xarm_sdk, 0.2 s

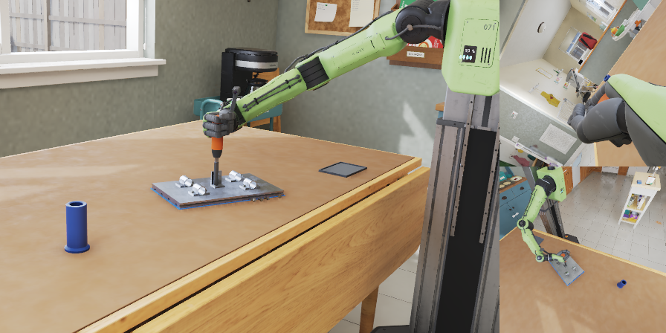R 444 -482 193, 42 91 4, 91 -42 -1, 0, tips 35 64 102, 20 38 68, 5 37 67, -10 35 61. Base. Camera 1621 366 466, -80 -54 -25, -57 82 5
arm.set_servo_cartesian([443.9, -482.5, 193.4, -16.0, -87.8, -99.0])
arm.set_gripper_position(0)
arm.move_thumb(34.9, 64.4, 102.2)
arm.move_index(19.8, 38.0, 67.9)
arm.move_middle(5.3, 37.4, 67.1)
arm.move_ring(-9.8, 34.5, 61.3)
base.move(0.0, 0.0, 0.0)

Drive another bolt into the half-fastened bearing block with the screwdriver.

arm.set_servo_cartesian([442.2, -480.9, 205.2, -16.0, -87.8, -96.9])
arm.move_thumb(34.0, 65.1, 102.1)
arm.move_index(21.6, 46.0, 56.8)
arm.move_middle(5.4, 46.2, 57.3)
arm.move_ring(-10.5, 42.4, 55.1)
base.move(-0.2, 0.0, 0.0)
